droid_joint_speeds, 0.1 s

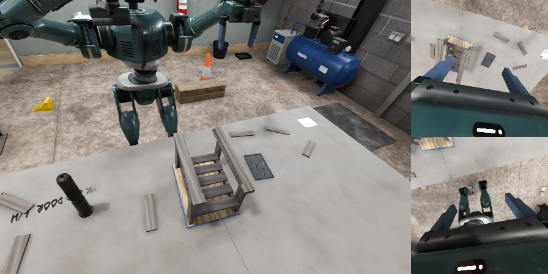R joints 116 33 -70 106 -57 114 -95, 332 -117 464, 0 0 -100, 0 -100 0, 110. L joints 130 34 -101 63 -65 115 -148, 494 258 512, 0 1 -100, -1 100 1, 110. Torso joints 398. Base. Camera 1084 -155 735, -63 37 -69, 41 90 10

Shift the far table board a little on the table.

[-0.01, 0.03, 0.01, 0.02, 0.00, 0.00, -0.01, 0.00, 0.00, -0.02, 0.00, 0.00, 0.00, 0.00, 0.02, 0.00, 0.000, 0.087, 0.103, 0.00]
